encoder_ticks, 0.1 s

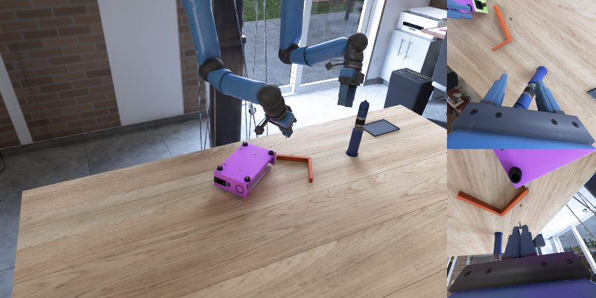R joints -15 13 87 35 -102 -91, 453 9 893, -21 52 -83, -93 -38 0, 6. L joints 21 -5 122 25 -101 13, 447 254 962, 37 -30 -88, -34 84 -43, 58. Torso joints 745. Base. Camera 1356 -606 1547, -77 31 -56, 37 93 0
1883,2193,3032,2442,883,1014,6,2282,1995,3438,2336,893,2194,58,745,0,0,2048

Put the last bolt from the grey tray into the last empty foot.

1923,2195,3027,2441,870,982,0,2284,2003,3481,2284,897,2029,58,745,0,0,2048
